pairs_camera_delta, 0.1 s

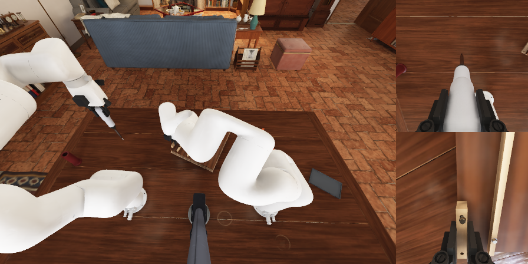R -139 49 858, -1 56 83, 89 38 -25, 11. L -426 -91 637, 0 59 81, 100 2 -2, 34. Camera 799, 0 -59 -81

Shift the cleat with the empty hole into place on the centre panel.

R: position x=-1 y=+3 z=+1 rotation rx=-0.4 ry=-0.3 rz=+0.0 grip=-11 | L: position x=+0 y=-1 z=-1 rotation rx=+0.0 ry=-0.1 rz=-0.2 grip=-34
